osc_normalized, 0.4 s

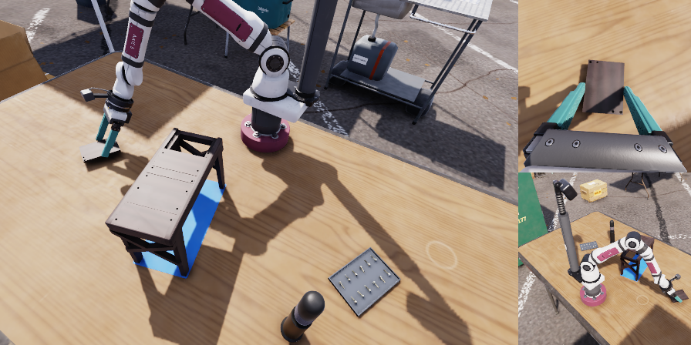R 349 -384 33, 53 -25 -81, -47 -88 -4, 73. Camera 645 293 619, -59 -28 -76, -49 87 7

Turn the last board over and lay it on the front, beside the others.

[-0.362, 0.066, 0.151, 0.281, -0.046, 0.117, -0.65]
